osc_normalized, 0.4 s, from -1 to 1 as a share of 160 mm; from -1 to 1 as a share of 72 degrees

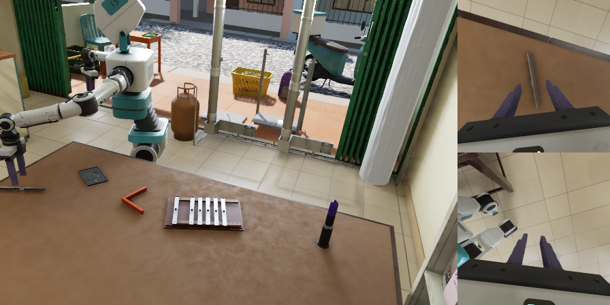R 351 -215 907, 0 1 -100, 71 -70 0, 34. L 384 651 825, 0 0 -100, 6 -100 0, 66. Base. Camera -423 1961 1703, -6 -89 -46, -100 2 9

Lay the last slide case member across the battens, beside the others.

[0.000, 0.000, 0.000, 0.000, 0.000, 0.000, 0.47, 0.022, 0.001, -0.025, 0.000, 0.000, 0.000, 0.09, 0.000, 0.000, 0.000]
